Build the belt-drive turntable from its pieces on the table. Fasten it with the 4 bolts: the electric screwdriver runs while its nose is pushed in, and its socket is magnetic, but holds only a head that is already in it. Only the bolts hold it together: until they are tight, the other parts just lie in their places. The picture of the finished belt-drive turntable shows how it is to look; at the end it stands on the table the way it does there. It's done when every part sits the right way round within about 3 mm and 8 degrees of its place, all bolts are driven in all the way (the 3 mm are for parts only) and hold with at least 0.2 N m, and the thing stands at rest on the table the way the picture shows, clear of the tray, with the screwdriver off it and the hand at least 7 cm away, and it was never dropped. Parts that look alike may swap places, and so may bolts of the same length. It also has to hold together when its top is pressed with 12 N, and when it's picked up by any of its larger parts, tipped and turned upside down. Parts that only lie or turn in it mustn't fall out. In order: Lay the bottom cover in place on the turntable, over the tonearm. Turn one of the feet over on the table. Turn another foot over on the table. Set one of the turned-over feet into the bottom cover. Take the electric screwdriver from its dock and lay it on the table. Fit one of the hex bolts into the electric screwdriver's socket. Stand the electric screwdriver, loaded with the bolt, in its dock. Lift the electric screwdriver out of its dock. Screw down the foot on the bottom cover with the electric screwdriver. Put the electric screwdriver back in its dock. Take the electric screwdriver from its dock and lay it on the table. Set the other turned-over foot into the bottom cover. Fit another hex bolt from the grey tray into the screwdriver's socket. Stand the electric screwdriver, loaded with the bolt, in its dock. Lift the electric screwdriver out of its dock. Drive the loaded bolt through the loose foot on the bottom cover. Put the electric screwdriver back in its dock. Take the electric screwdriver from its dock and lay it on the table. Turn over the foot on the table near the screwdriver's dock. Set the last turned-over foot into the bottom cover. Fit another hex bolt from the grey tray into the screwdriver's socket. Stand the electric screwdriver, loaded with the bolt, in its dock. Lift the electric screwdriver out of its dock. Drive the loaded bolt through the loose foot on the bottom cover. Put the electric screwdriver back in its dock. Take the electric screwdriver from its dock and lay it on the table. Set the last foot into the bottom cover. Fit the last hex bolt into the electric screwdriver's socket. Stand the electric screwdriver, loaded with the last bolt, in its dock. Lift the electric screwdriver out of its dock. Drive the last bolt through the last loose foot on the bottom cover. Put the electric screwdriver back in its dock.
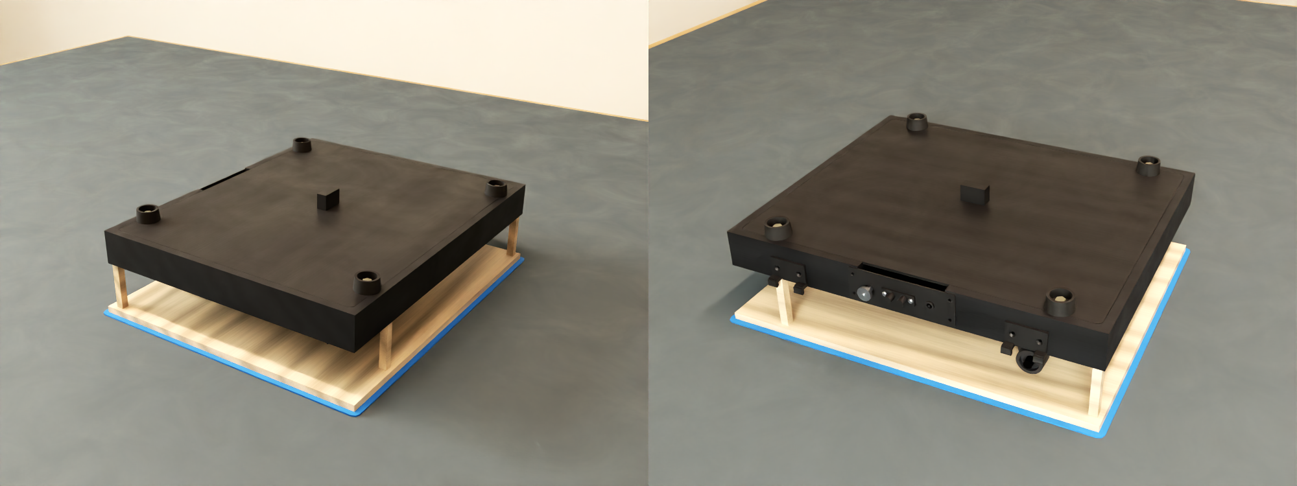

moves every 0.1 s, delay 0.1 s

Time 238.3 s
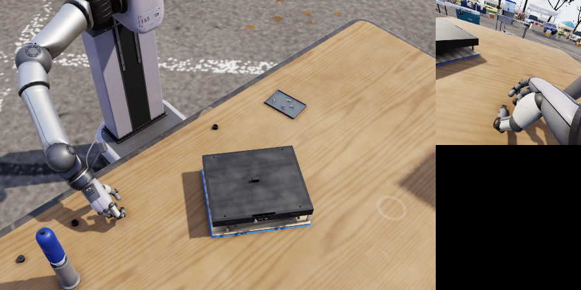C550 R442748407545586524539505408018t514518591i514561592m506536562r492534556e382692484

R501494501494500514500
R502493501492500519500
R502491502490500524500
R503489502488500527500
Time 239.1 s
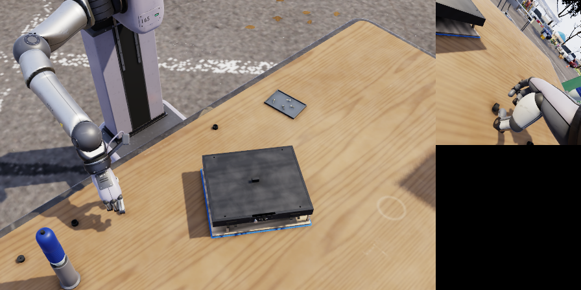C550 R441744407501600504536504407018t514518591i514561592m506536562r492534556e384683484

R501491500489500524500
R501493500491500519500
R501494501493500514500
R501496501495500509500
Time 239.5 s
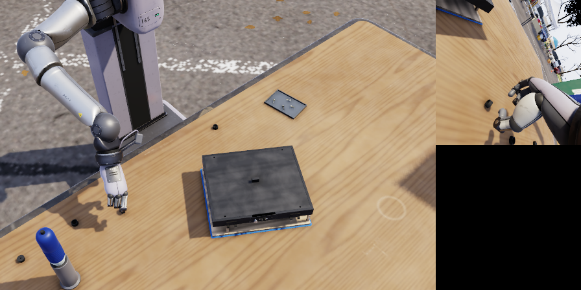C550 R441741406479598494535502406018t514518591i514561592m506536562r492534556e388680482

hold
hold
R500499501500500501500
hold
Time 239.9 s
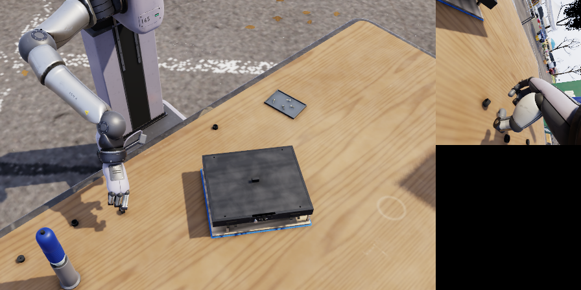C550 R441741406474596492535501406018t514518591i514561592m506536562r492534556e389680482

hold
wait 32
R501501501498500504500
R501503502497500509500
R501506502495499515500
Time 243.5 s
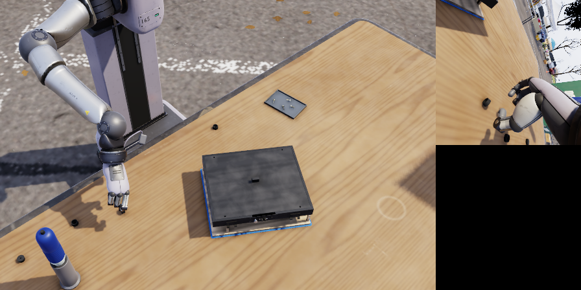C550 R441741406472595491535501406018t514518591i514561592m506536562r492534556e390679482

R502508502494499520500
R502509502493499523500
R502510502492499524500
R502510503492499525500e528503494
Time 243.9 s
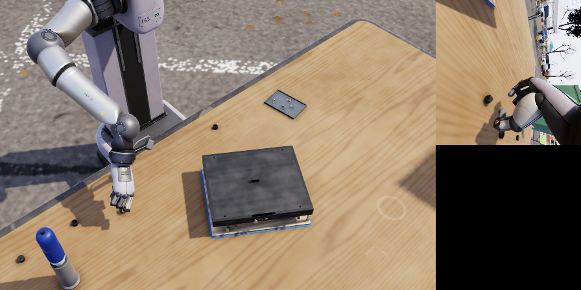C550 R440744407452586484536503407018t514518591i514561592m506536562r492534556e397678480

R502510503492499525500
R502513502492498522500
R502517501493498519500
R501519501495499513500
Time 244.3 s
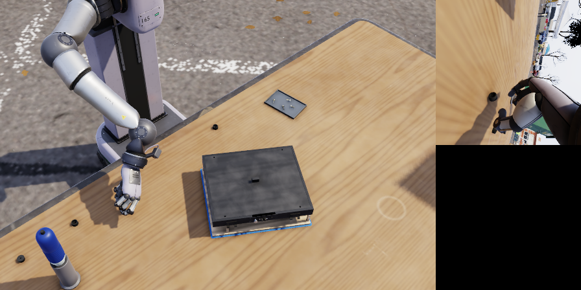C550 R440747407433571477536504407018t514518591i514561592m506536562r492534556e406680479

R500519501
R501516501
R500513501
hold
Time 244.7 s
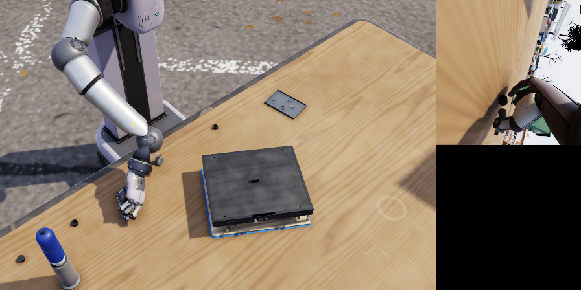C550 R440753407429566475536504407018t514518591i514561592m506536562r492534556e410683478

R500504501
hold
hold
hold
hold
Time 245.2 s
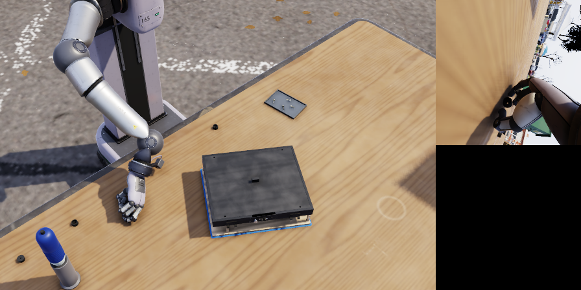C550 R440754407429566475536504407018t514518591i514561592m506536562r492534556e411684478

hold
hold
hold
hold
hold
hold
hold
hold
hold
R500500502
hold
hold
R500500501
hold
hold
hold
Ri500500499
hold
hold
hold
hold
hold
Ri500500501
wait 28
Rt500503500i500497500
R501499501t501505500i501495500
hold
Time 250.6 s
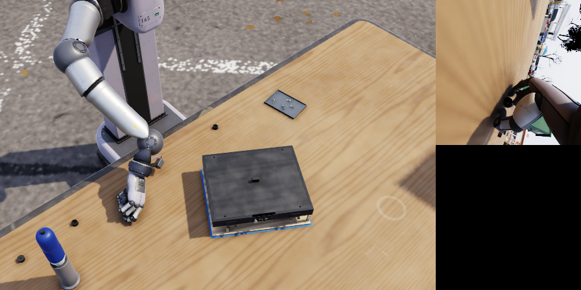C550 R440754407429566475536504407015t514520591i514560592m506536562r492534556e411684478

Ri501495500
Ri500495500
Rt500501500i501495500
Rt500502500i501495500
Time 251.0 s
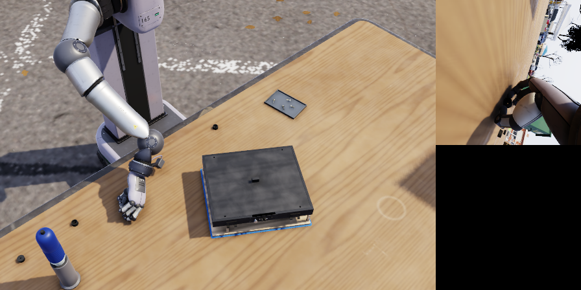C550 R441754407429566475536504407010t515523591i515554592m506536562r492534556e411684478

Rt500503500i501495500
Rt500503500i500495500
Rt500503500i500495500
Rt500501499i500498499r500500499
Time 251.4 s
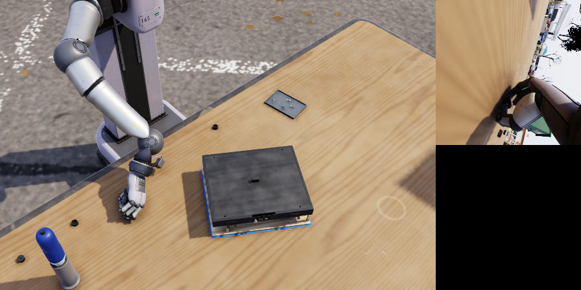C550 R441754407429566475536504407006t514525591i515551592m506536562r492534556e411684478

Rm500500498r500500497
Rt501503498i501497498m500500497
hold
Rt500503499m500500498r500500498
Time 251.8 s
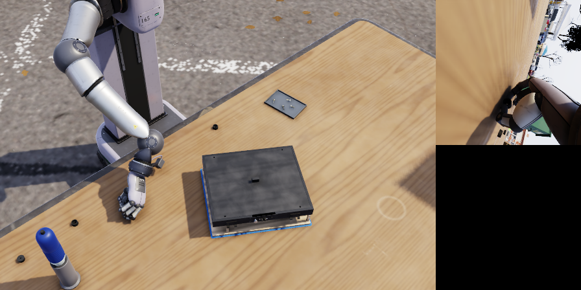C550 R441754407429566475536504407006t515525590i515551592m506536559r492534553e411684478

Rm500500498
hold
hold
hold
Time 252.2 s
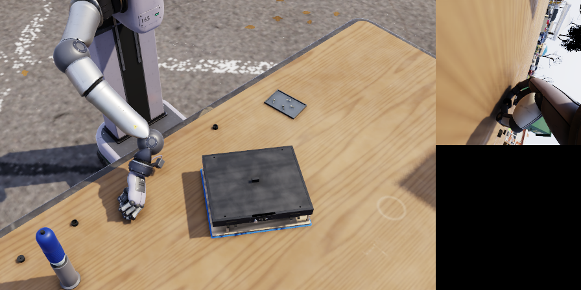C550 R441754407429566475536504407005t515525590i515551592m506536557r492534551e411684478

R500499501
R500496502501500498500
R501493502503500496500
R500492501504500491500
R500493501506500487500
R499496501508500482500
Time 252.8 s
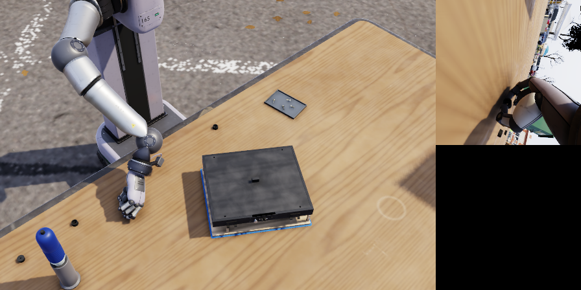C550 R441753407433570477536505407005t514525590i515550592m506536557r492534551e408682478

R499496500509500478500
R499496500510500476500
R499496500510500475500
R499496500510500475500e471505506
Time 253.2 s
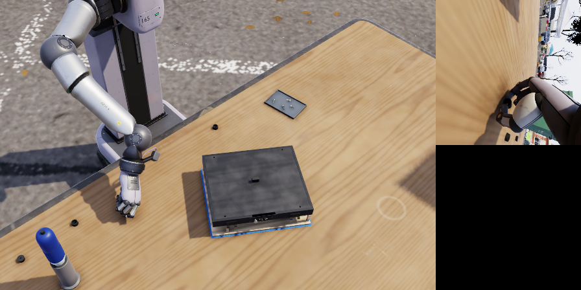C550 R441753407449585485537506407005t514525590i515550592m506536557r492534551e399681479

R499497500510500475500
R499497500510500475500
R499497500510500475500
R499498500510500475500
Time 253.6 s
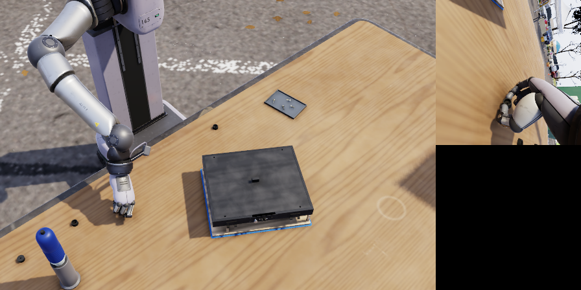C550 R441753407473596495539506408005t514525590i515550592m506536557r492534551e392683481

R499499501510500475500t501502500
R499500501510500475500
R499501501510500475500i500497499
R499501500510500475500
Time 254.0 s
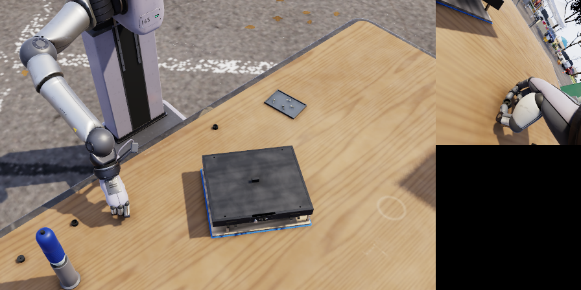C550 R442753408499600506541506409006t515525591i515550592m506536557r492534551e387686483

R499502500510500475500t500503499
R499502500510500475500
R499502500510500476500
R499501500509500478500
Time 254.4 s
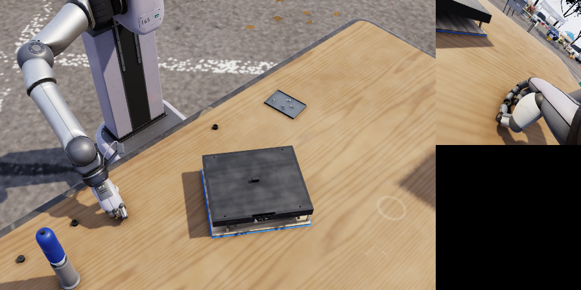C550 R442754408524596518542506410005t515525591i515550592m506536557r492534551e384691483

R499501500507500481500
R500500501506500485500
R500500501504500489500
hold
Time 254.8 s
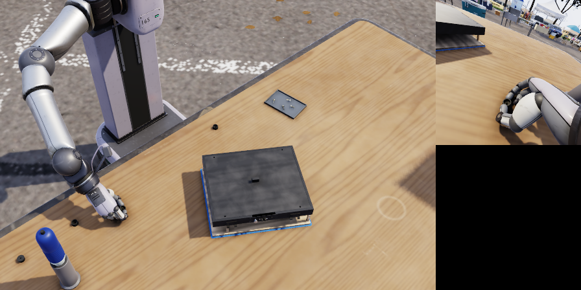C550 R442754408542587525544505410005t515525591i515550592m506536557r492534551e385695483

hold
hold
hold
hold
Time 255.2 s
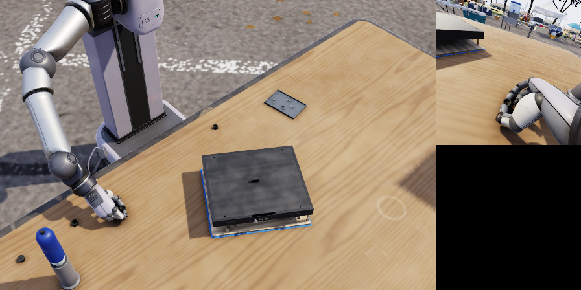C550 R442755408545585527544505410005t515525591i515550592m506536557r492534551e385695483

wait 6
R500500501
R500501501
R501502501
hold
R501501501
